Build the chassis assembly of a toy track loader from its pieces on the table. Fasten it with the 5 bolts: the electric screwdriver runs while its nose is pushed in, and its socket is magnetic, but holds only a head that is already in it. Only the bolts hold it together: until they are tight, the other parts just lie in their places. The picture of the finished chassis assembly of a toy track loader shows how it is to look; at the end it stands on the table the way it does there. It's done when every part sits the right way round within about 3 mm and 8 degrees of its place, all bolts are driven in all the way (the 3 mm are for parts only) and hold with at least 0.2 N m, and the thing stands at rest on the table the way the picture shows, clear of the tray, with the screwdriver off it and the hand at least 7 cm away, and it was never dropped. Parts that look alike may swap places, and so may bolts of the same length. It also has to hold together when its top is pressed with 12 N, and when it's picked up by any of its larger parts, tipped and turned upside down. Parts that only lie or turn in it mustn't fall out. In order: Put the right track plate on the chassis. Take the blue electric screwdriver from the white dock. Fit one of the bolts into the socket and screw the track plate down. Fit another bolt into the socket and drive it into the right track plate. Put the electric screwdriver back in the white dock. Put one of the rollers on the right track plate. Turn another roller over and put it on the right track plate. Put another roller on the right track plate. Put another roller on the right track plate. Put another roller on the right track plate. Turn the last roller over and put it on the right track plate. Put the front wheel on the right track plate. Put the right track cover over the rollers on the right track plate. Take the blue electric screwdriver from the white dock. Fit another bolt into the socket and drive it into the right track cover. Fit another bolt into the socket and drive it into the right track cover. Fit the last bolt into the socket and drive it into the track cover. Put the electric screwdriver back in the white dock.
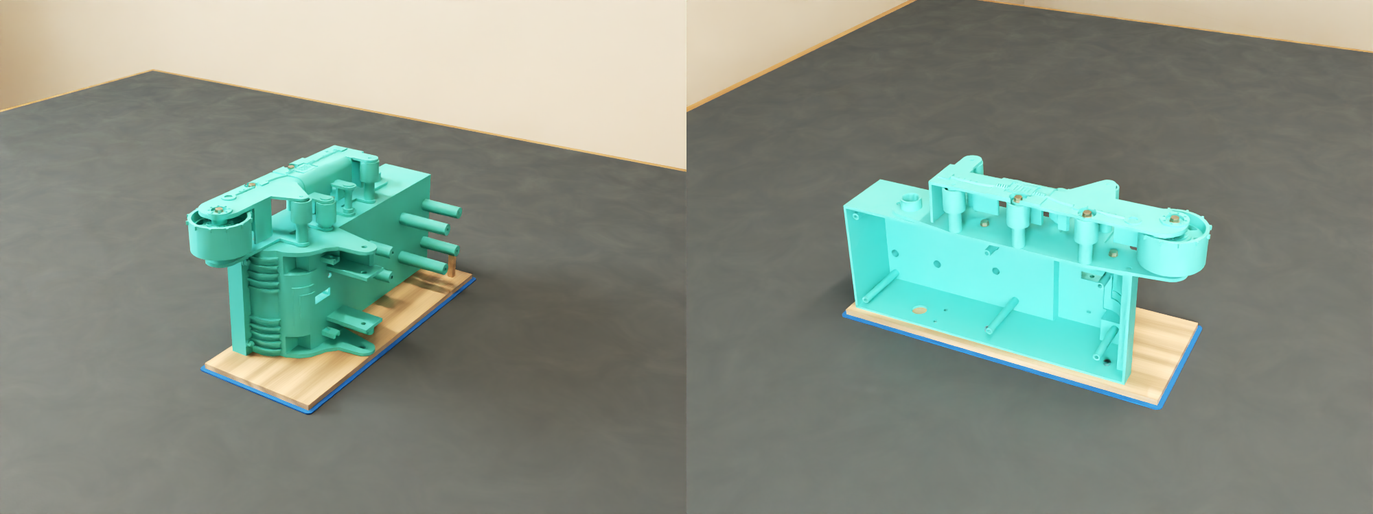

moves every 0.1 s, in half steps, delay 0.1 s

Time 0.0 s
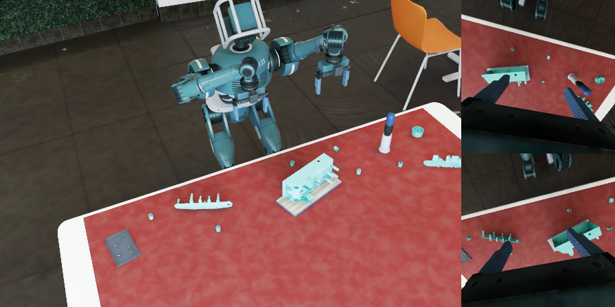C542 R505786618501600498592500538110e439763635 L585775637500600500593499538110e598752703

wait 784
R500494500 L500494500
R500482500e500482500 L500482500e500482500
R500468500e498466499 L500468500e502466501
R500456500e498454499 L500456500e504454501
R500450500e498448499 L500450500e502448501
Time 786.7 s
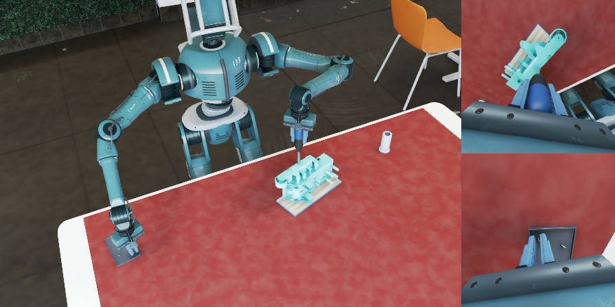C542 R385862514498600502427500432010e374763575 L548801591500600501408500539034e596756647

hold
hold
hold
Le491562496
hold
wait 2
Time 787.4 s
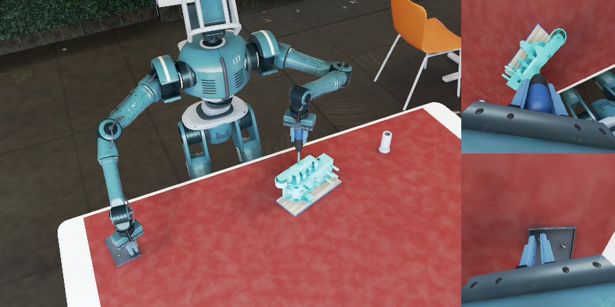C542 R385862514498600502427500432010e375762575 L548801591500600501408500539034e594763646

hold
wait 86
L500510500
R502504500 L500508500
R502508500 L500502500e504488503
R502510500 L500490500e505472503
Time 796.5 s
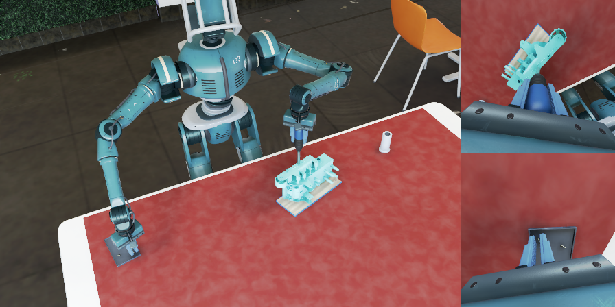C542 R385862514498600502427500432010e375763575 L548801591500600501408500539034e594763646

R500510498 L500474500e506462501
R500508498 L500456502e504448501
R500506500 L500440502e502440500
R500508500e505504497 L498448500
R500510500 L500470498e498478498
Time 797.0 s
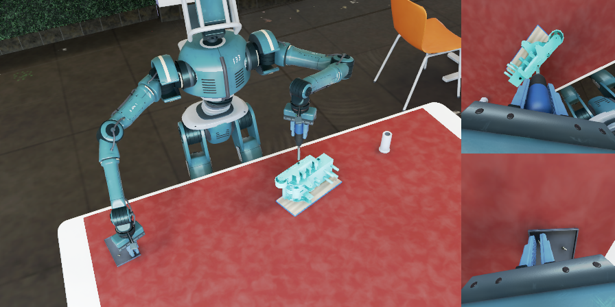C542 R386864514498600502427500432010e377763574 L548791591500600501408500539034e595751646

L498486498
hold
hold
R500510500500500502490
hold
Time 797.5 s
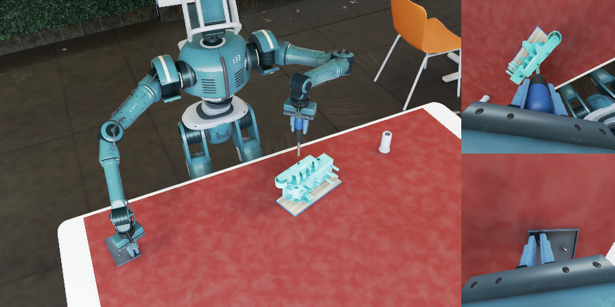C542 R386864514499600502427501432010e376764574 L548788591500600501408500539034e595749646

hold
hold
L498498498
hold
hold
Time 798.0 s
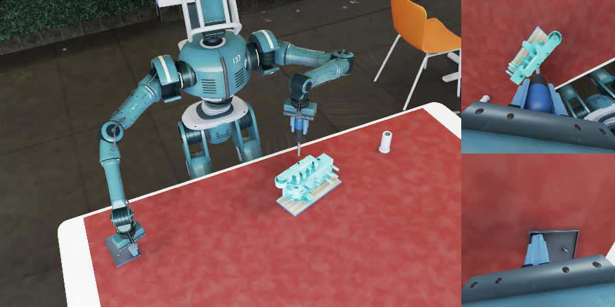C542 R386864513498600502427500432000e377764574 L548788591500600501408500539034e595749646

hold
hold
hold
hold
hold
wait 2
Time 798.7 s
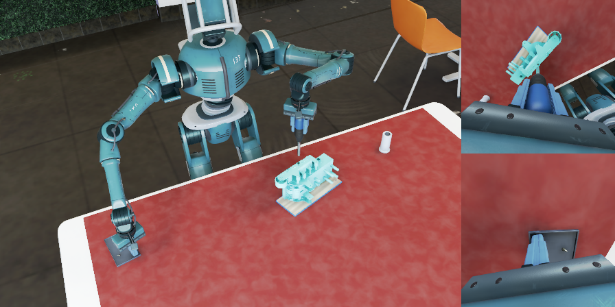C542 R386864513498600502427500432000e377764574 L548788591500600501408500539034e595749646

hold
hold
hold
hold
hold
hold
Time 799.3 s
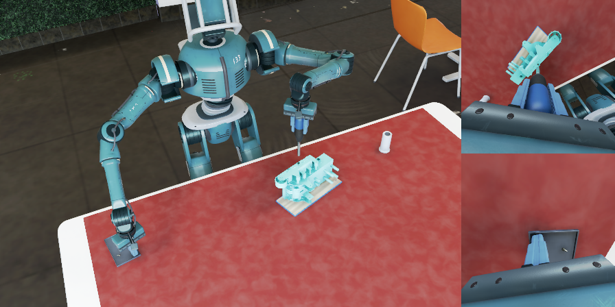C542 R386864513498600502427500432000e377764574 L548788591500600501408500539034e595749646

hold
hold
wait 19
R497508504502500500514
R497508504502500500510
hold
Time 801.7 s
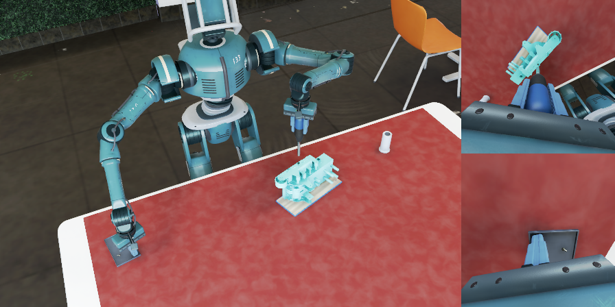C542 R386864513498600502427500432000e377764574 L548788591500600501408500539034e595749646

hold
hold
R501504504
R501500504
R501494504
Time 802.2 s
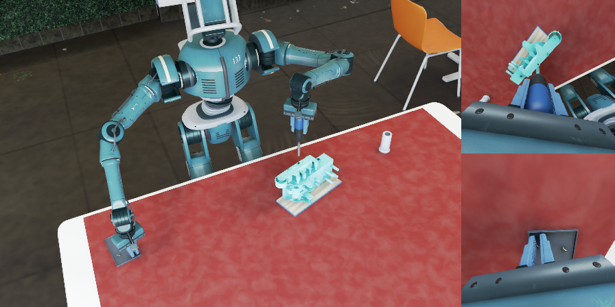C542 R386864514498600502427500432009e377764574 L548788591500600501408500539034e595749646

R499490504
R500488502
R500492500
hold
hold
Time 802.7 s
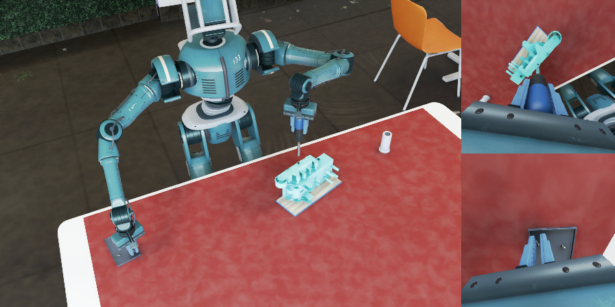C542 R386862514498600503427500432010e376763575 L548788591500600501408500539034e595749646

hold
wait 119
R500500500500496500500
R498500502500492500500
R497500504500482498500
R495500505498470498500
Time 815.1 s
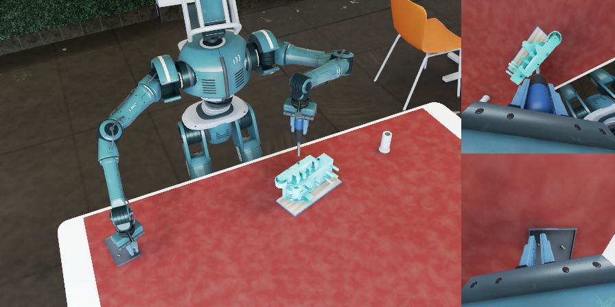C542 R385862514498600503432501427010e375763575 L548788591500600501408500539034e595749646

R493500507498458500503
R490498508500448500500
R490498508500444500500
R490500508500444500500
R490500508500446500503
